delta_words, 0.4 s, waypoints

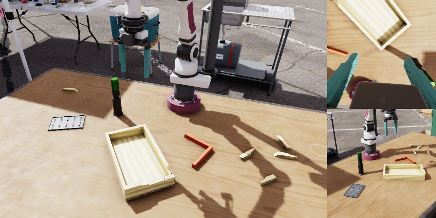R -89 360 757, -2 100 -1, -91 -2 42, 78. Camera 688, 1 56 83, 100 -2 0

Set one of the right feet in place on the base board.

R left 111 down 9 away 123 cw 17 tipleft 3 close 30
